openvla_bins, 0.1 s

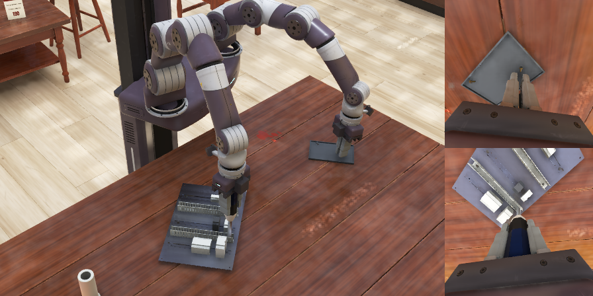R 22 152 1493, -1 77 63, 68 -46 57, 33. L 392 11 1855, -8 79 60, 44 57 -69, 9. Base. Camera 1218, 1 -77 -64

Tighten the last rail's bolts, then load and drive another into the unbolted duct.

128 128 129 128 128 128 1 128 129 128 128 127 127 26 128 128 128
